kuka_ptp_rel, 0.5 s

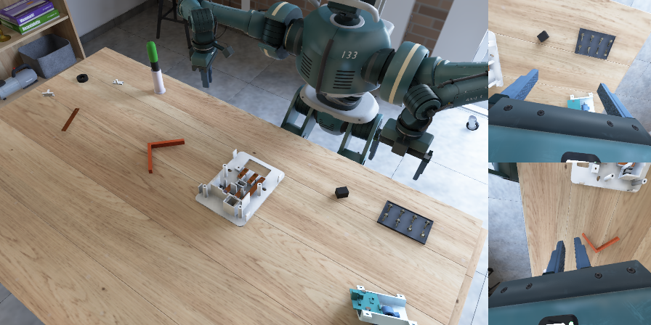R joints 110 75 -84 124 -71 107 -58, 330 -309 266, -1 1 -100, 94 34 0, 18. L joints -10 118 25 125 120 -85 42, 329 312 265, 0 0 -100, 0 100 0, 110. Torso joints 328. Base. Camera 1104 375 1027, -55 -38 -75, -57 82 0

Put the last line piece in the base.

R: PTP_REL {A1 0.04, A2 -0.22, A3 0.02, A4 0.03, A5 0.02, A6 0.08, A7 0.73}
L: PTP_REL {A1 0.09, A2 -0.22, A3 -0.14, A4 -0.03, A5 -0.12, A6 -0.08, A7 -0.12}
SET_base({forward 0.0, left -57.8, turn_left 0.00})
